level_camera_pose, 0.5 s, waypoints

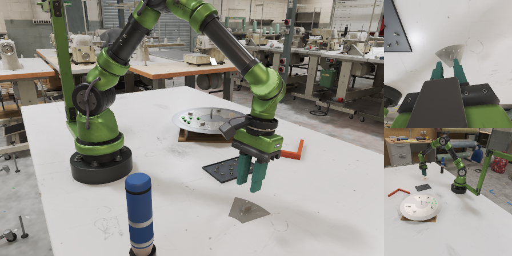R 132 335 546, -10 99 -4, 66 4 -75, 28. Camera 401, 0 35 94, 100 -1 0
R533584387490599496566504425028

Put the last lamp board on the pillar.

R533584385500600500538500407028
